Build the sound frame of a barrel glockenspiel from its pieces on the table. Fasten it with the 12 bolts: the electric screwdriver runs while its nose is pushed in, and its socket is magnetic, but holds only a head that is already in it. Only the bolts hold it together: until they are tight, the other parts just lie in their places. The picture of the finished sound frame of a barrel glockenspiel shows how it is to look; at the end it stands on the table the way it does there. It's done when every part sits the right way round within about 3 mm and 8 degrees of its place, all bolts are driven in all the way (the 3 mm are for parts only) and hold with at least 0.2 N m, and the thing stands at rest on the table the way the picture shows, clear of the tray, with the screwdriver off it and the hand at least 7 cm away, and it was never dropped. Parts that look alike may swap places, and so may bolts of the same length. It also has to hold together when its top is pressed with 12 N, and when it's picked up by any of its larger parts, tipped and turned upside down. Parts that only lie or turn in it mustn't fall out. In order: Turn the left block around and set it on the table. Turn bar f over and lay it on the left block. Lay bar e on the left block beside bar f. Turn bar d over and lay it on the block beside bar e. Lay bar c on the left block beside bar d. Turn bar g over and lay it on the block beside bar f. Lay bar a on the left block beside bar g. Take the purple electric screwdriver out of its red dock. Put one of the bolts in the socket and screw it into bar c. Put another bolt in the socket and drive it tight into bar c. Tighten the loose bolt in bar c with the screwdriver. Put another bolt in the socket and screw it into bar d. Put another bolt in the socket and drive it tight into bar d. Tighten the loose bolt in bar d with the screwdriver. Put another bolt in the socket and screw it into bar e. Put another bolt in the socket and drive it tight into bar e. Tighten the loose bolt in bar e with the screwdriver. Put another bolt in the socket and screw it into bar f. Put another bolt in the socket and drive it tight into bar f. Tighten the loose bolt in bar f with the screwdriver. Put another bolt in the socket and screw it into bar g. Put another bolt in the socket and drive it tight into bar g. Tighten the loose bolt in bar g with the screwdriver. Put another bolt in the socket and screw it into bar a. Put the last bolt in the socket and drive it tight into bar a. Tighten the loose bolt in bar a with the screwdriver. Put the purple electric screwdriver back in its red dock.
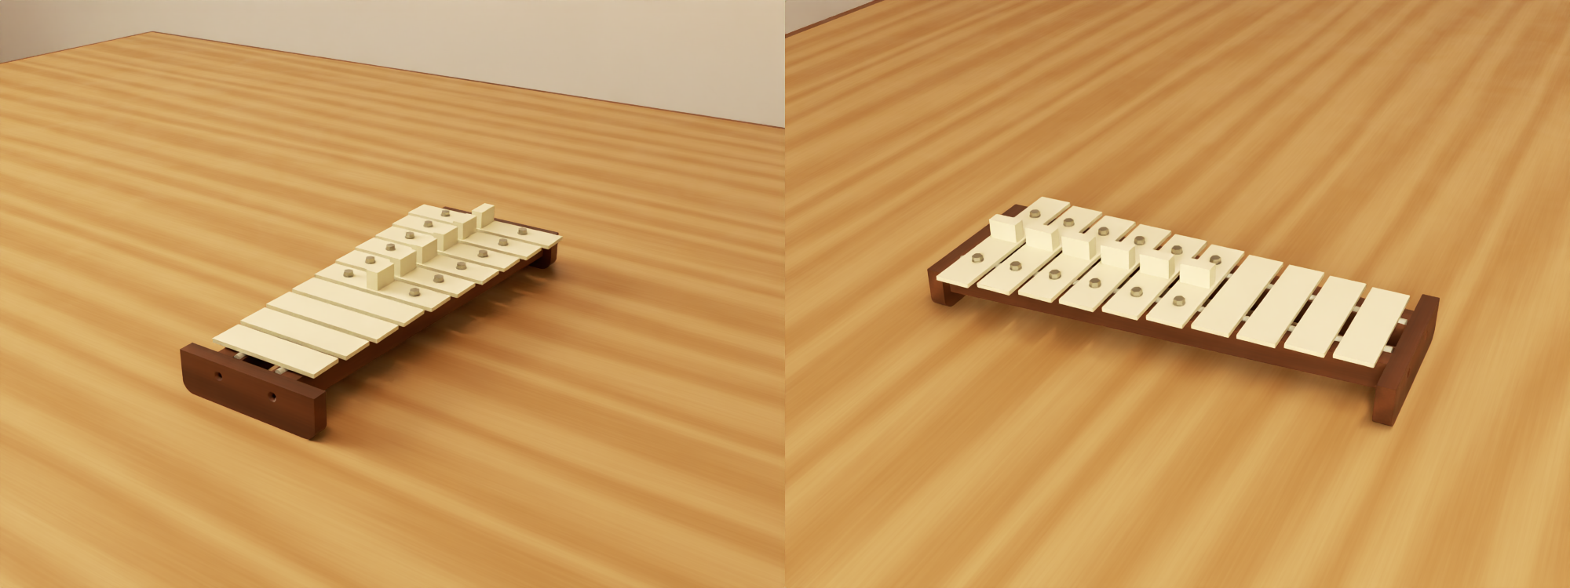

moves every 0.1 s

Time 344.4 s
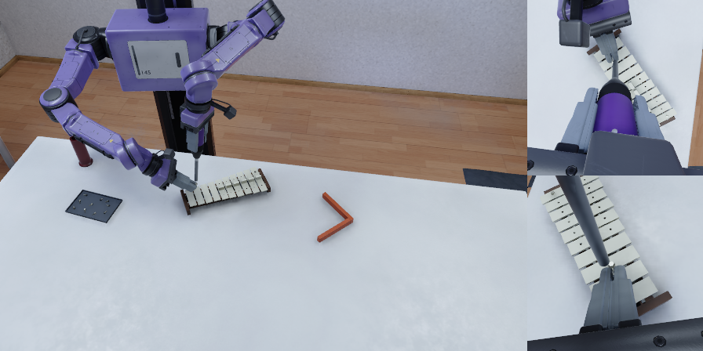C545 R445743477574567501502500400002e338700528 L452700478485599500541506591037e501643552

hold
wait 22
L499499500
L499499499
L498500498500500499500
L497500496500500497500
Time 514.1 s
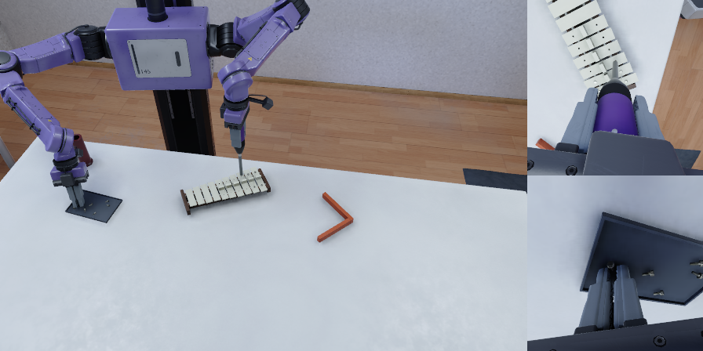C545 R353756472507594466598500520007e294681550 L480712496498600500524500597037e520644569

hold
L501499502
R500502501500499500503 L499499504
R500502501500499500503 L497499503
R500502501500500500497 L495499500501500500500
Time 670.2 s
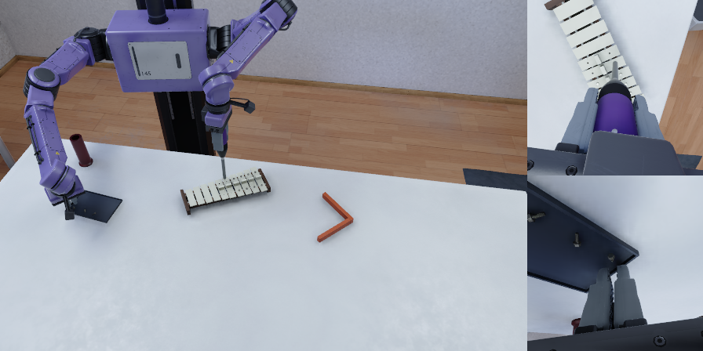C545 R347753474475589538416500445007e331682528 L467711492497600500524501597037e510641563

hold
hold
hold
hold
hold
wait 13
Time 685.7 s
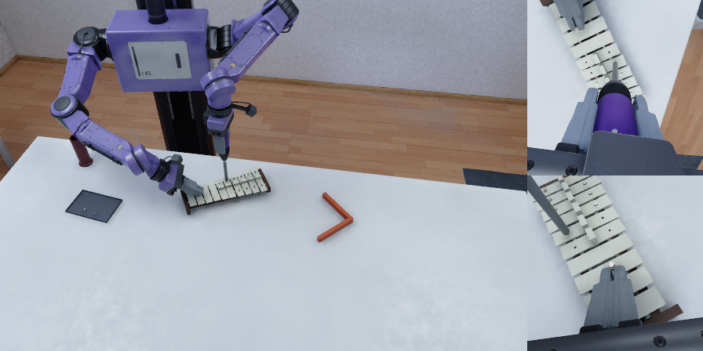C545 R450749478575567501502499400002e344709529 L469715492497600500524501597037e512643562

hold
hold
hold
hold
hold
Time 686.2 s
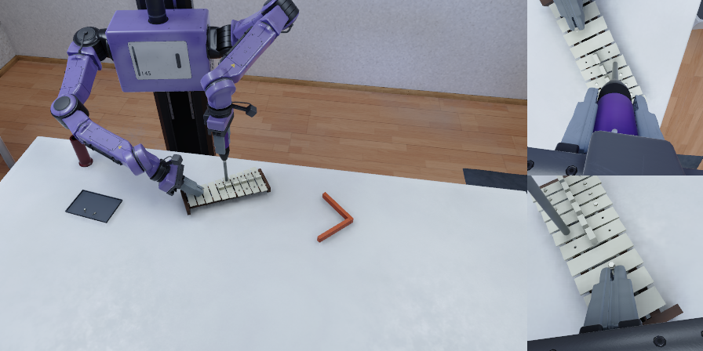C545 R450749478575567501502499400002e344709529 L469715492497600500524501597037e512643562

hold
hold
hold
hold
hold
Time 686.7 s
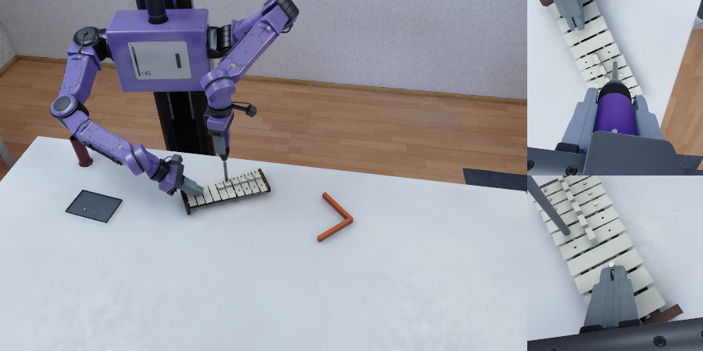C545 R450749478575567501502499400002e344709529 L469715492497600500524501597037e512643562

hold
L500502499
L500500499
L500499499
L500499499
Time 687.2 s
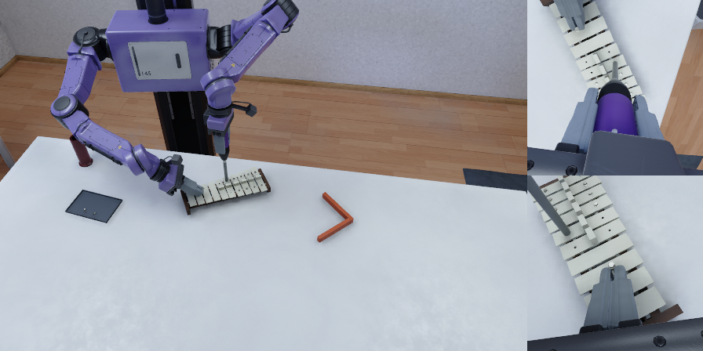C545 R450749478575567501502500400002e344709529 L469714492497600500524501597037e512643562

hold
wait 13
L500499500
L500496499
L498491498
L492481495500502500500
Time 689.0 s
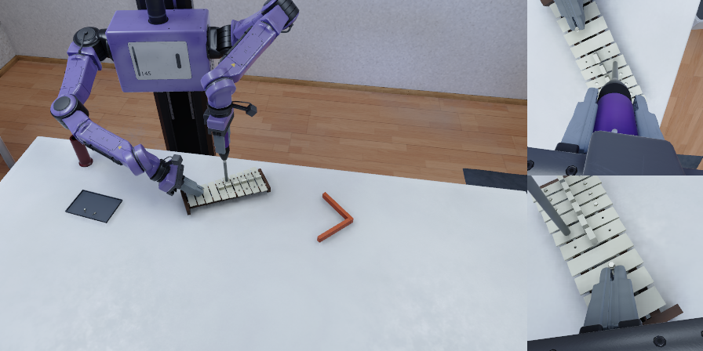C545 R450749478574567501502500400002e344709529 L469714492497600500524501597037e512643562

R500503499 L484472490500504500500
R499499499 L470467482500508501500
R497494499 L459466475500511501500
R490488499 L453469471500513502500
R484484500 L454473473499512502500
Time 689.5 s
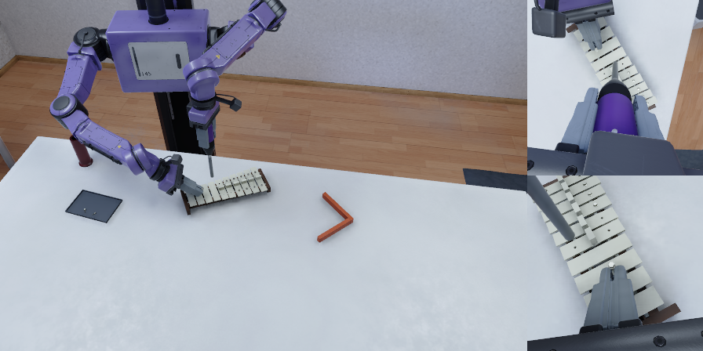C545 R449747477574567501502500400002e343708529 L457701484496600501535500594037e500640556

R485485501 L466485480499508502500
R492489502 L479497489499505501500
R498493501 L492504495
L498505498
R500498500
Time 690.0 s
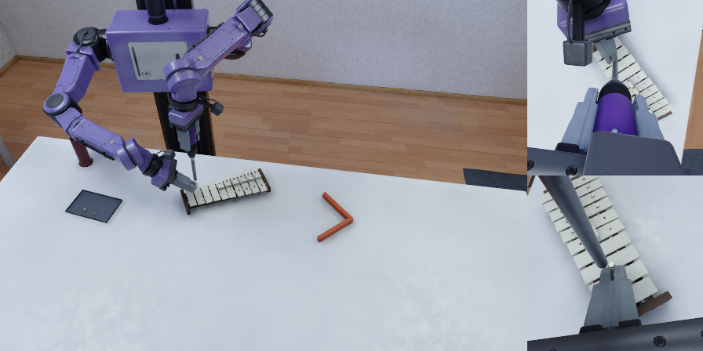C545 R445743477574567501502500400002e339706529 L448699478494600501543502591037e492641551

L499501501
L499500501
L500500501
hold
hold
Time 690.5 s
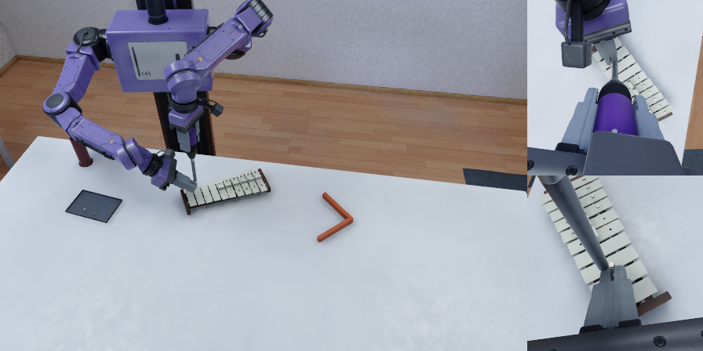C545 R445743477574567501502500400002e339706529 L447700478495600501542502591037e493641551

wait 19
L500499500
L501500498
L503501496500500501500
L503501495
L503501496
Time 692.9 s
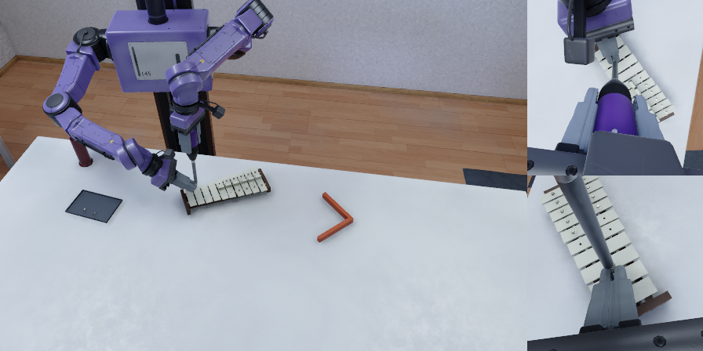C545 R445743477574567501502500400002e339706529 L448701477494600501542502591037e493642550

R499499500
L501501499
hold
R500499501 L501502500
L502501501
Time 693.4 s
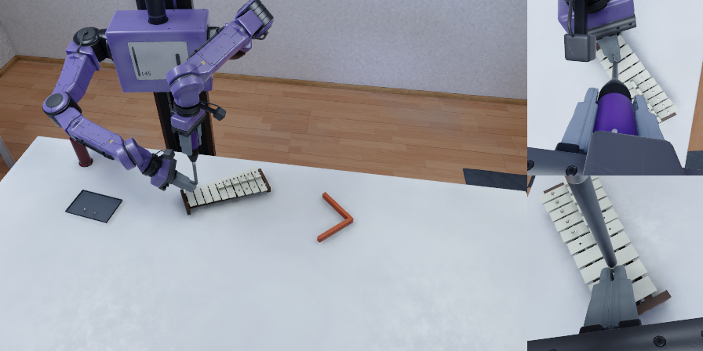C545 R445743477574567501502500400002e339706529 L449701477494600501542502591037e493642550

L502501503
L501500504500500500500
L497500503
L496500501
L496500497
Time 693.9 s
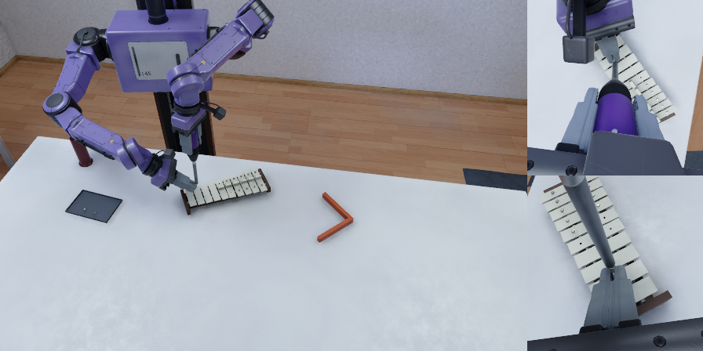C545 R445743477574568501502500400002e339706529 L448701477494600501542502591037e493642550

L499500496
L503500497
L505500500
R500499501500500499500 L504500503
L501500504
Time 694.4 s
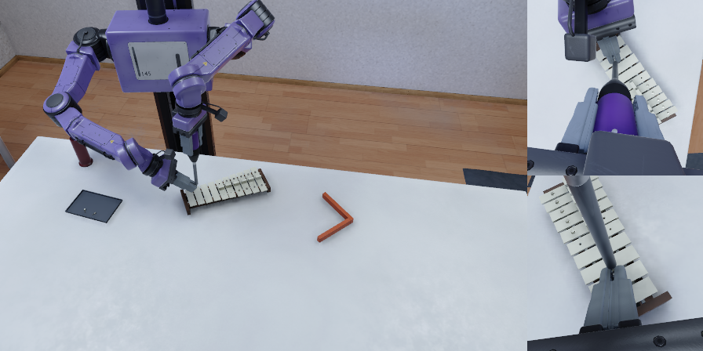C545 R445743477574567501502500400002e339706529 L449702477492600501542502591037e493643550

R499498500 L498499502
L496499500
L497499498
L499500498
L501500499
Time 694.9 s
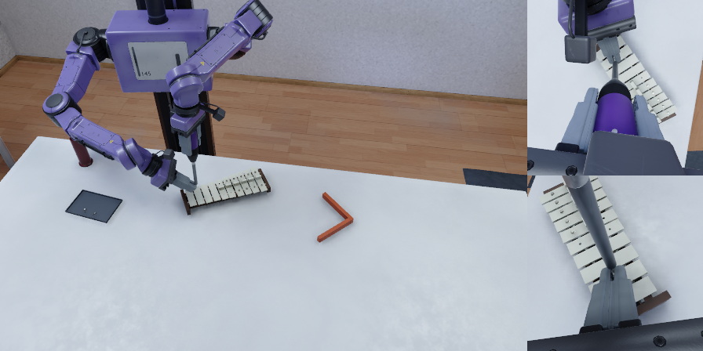C545 R445743477574567501502500400002e339706529 L448702476493600501542502591037e492642550

L501500501500496500500
L500500501500488500500e501499501
L499500501500477499500
L499500501501467499500
L499500501501459500500
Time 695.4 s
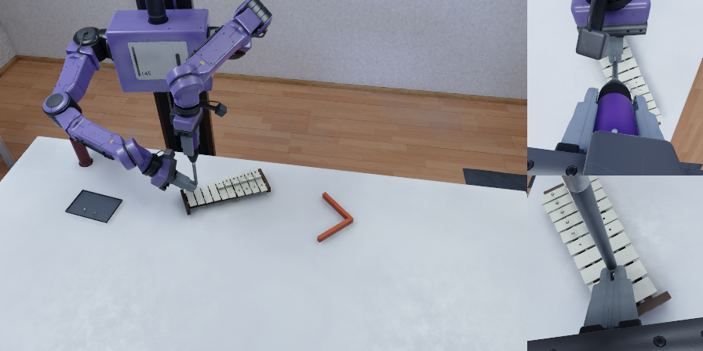C545 R445743477574567501502500400002e339706529 L448702477493600500516501599037e492641550

L499500500502456500500
L499500500502455500500
L499500500502455500500
L499499500502455500500
L500499501501455500500e487491506
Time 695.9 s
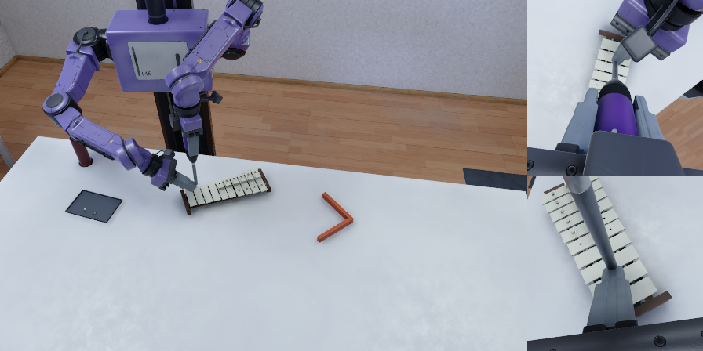C545 R445743477574567501502500400000e339706529 L449702477494600499453498588037e486636553

L500499501501461500500
L500500501500472500500
L500499501501484500500
hold
R500499501 L500499500501497500500
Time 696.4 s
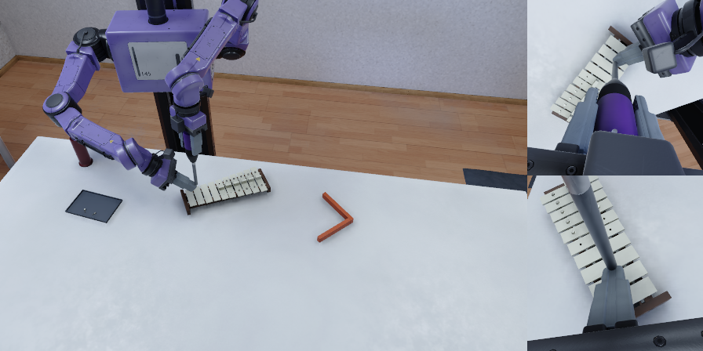C545 R445743477574567501502500400000e339706529 L448702477495600497427498569037e483634555

hold
hold
hold
L500499501
hold
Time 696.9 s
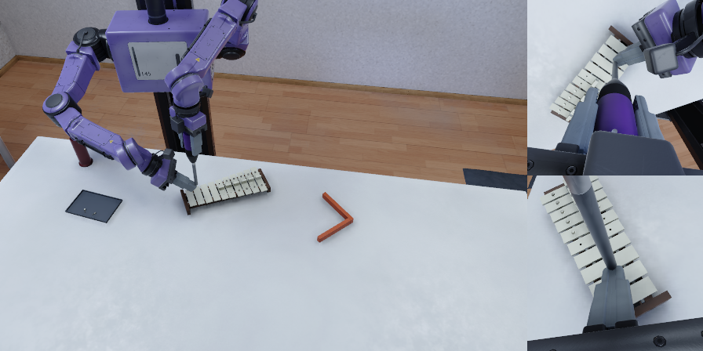C545 R445743477574567501502500400000e339706529 L448702477495600498427498568037e482634554

hold
hold
R498500500
R496500500
R493500501
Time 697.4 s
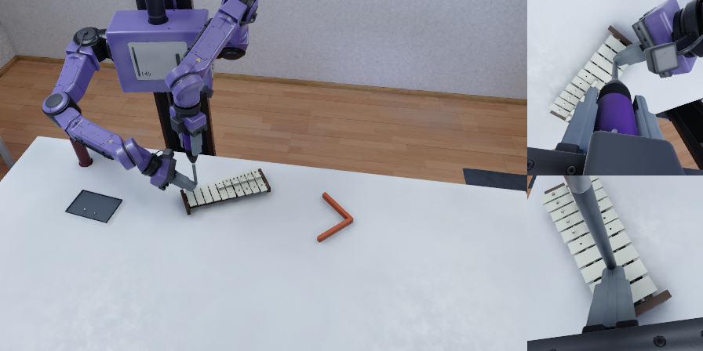C545 R444743477574567501502500400000e338706529 L448702477494600498427497568037e482634554

R490501500
R491501501
R494502500
hold
R501499501
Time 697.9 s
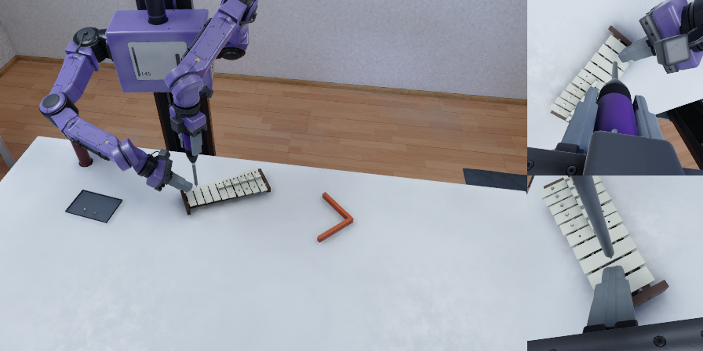C545 R442743477574567501502500400000e336706530 L448702477495600498427498568037e482634554

hold
hold
hold
hold
hold
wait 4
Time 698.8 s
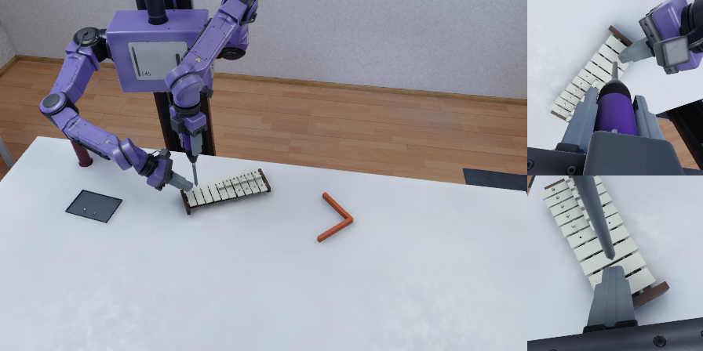C545 R442743477574567501502500400000e336706530 L448702477495600498427498568037e482634554

hold
hold
hold
hold
hold
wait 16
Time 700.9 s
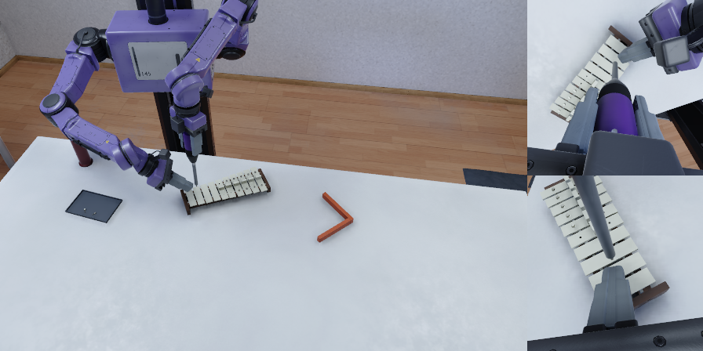C545 R442743477574567501502500400000e336706530 L448702477495600498427498568037e482634554

hold
hold
hold
hold
hold
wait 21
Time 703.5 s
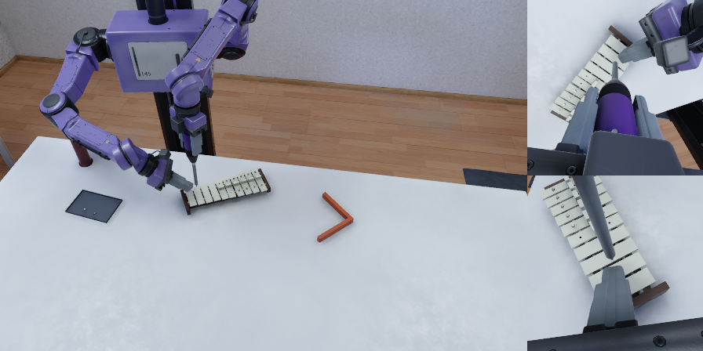C545 R442743477574567501502500400000e336706530 L448702477495600498427498568037e482634554

hold
hold
hold
hold
hold
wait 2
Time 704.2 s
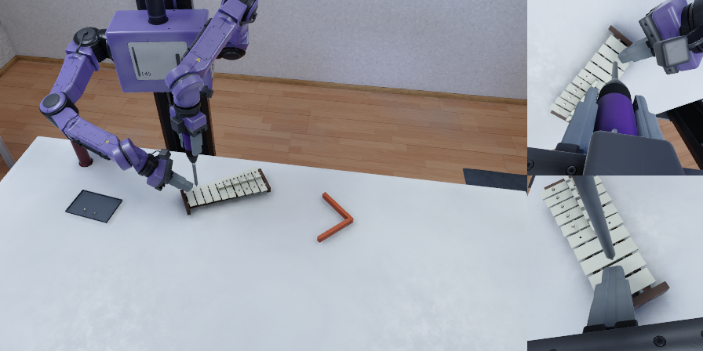C545 R442743477574567501502500400000e336706530 L448702477495600498427498568037e482634554

hold
hold
hold
hold
hold
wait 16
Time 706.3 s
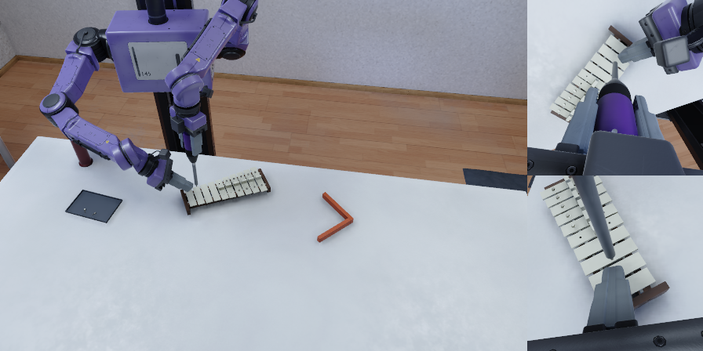C545 R442743477574567501502500400000e336706530 L448702477495600498427498568037e482634554

hold
hold
hold
hold
hold
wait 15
